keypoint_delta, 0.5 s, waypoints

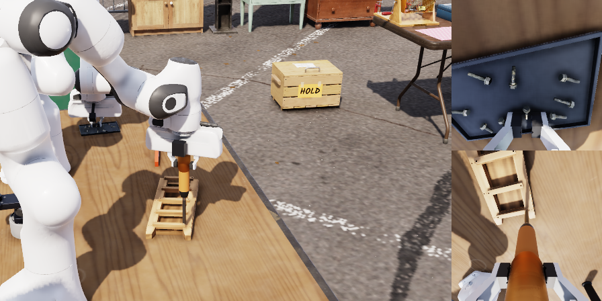R -94 718 1413, 0 100 0, 97 1 -24, 34. L -483 925 2146, 0 100 0, -100 0 -10, 10. Camera 940, 1 43 90, 100 -2 0

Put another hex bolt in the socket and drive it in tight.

R500504498534500494467500510 L500501500495500499504500500
